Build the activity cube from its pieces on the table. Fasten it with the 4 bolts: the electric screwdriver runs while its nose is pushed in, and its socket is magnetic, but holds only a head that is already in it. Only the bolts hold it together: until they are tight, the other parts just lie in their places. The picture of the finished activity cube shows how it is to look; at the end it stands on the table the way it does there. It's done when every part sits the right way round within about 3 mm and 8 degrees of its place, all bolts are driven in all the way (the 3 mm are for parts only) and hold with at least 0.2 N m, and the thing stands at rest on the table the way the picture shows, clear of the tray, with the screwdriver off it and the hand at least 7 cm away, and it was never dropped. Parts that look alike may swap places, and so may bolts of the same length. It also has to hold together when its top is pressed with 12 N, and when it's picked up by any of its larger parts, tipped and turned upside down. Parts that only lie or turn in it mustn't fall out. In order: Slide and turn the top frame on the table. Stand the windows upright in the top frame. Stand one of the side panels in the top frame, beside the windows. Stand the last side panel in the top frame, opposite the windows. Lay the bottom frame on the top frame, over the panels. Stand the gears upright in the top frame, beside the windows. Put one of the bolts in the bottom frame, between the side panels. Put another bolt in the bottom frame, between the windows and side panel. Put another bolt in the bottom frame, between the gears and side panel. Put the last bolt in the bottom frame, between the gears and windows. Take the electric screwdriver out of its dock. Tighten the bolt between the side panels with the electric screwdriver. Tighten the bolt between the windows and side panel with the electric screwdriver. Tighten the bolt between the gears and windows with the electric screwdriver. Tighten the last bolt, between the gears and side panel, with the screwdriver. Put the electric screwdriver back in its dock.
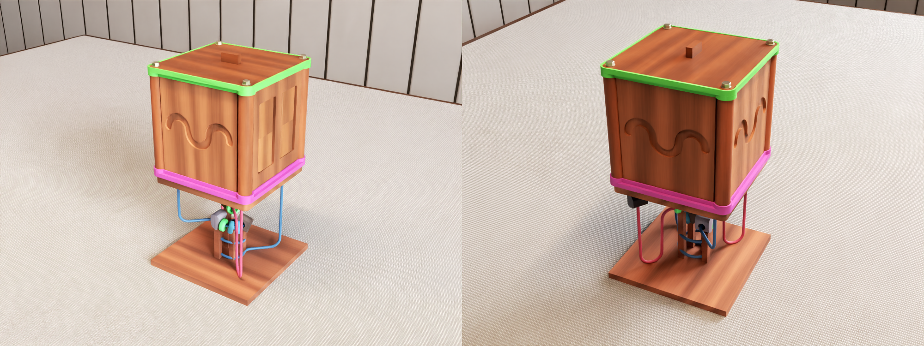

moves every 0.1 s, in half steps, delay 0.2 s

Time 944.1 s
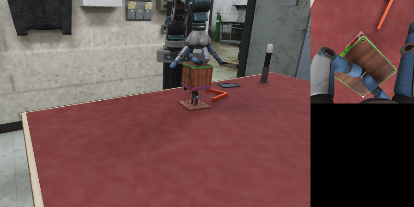C521 R554557517504600501537500407010t500486627i624500639m500515627r376500638e543478586

hold
hold
hold
hold
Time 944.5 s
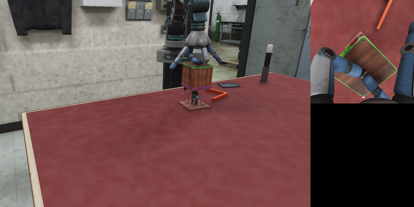C521 R554557517506600501537499407010t500486627i624500639m500515627r376500638e542478586

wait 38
R500498500
hold
hold
hold
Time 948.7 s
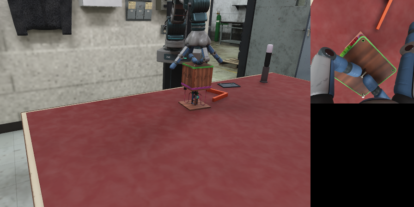C521 R554557517506600501537499407010t500486627i624500639m500515627r376500638e542478586

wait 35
Rm500499500
Rt500501499i498500501m500498498r502500502
R499500502501500498500i496500503r504500504
Ri494500505r505500504
R498500499i495500504m500499500r504500504
Ri495500504r504500503
Ri494500504r505500504
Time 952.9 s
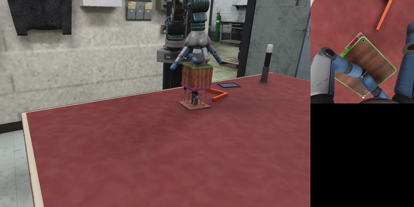C521 R554557517506600502537499407008t500486626i620500641m500513626r380500641e542478586

Ri495500504r503500503
Rt500501500r504500503
Ri498500502r501500501
Rr500500499
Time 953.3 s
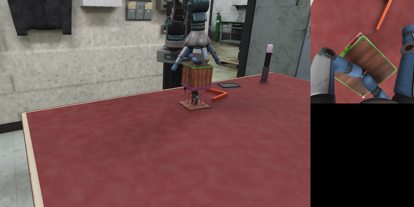C521 R554557517506600502537499407007t500486626i614500646m500513626r384500645e542479585

Rm500499500r499500499
Rr498500498
Rr499500499
Ri500500499r502500501
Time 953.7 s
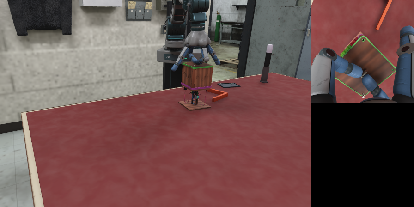C521 R554557517506600502537499407006t500487626i612500648m500513626r385500646e542479586

Rt500501500r504500503
Ri500500499
hold
Ri500500501
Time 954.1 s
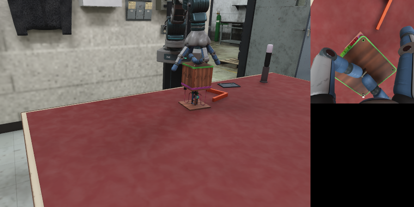C521 R554557517506600502537499407006t500487626i611500648m500512626r386500646e542479586

Rm500499500
hold
hold
Ri501500499m500499499
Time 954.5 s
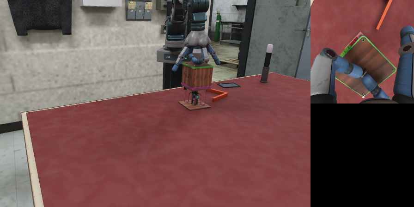C521 R554557517506600502537499407005t500488626i612500648m500512626r388500648e542479586

hold
hold
Ri499500500
Rt500501500
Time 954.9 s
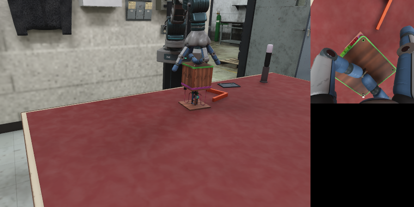C521 R554557517506600502537499407005t500488626i612500648m500512626r388500648e542479586

hold
hold
hold
hold
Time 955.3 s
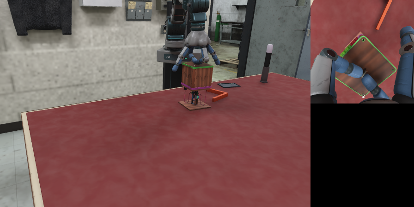C521 R554557517506600502537499407004t500488627i611500648m500512626r388500648e542479586

hold
Rm500499500
hold
hold
hold
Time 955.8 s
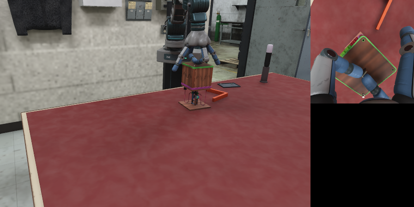C521 R554557517506600502537499407004t500488627i611500648m500512626r388500648e542479586

hold
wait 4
Ri501500500
hold
hold
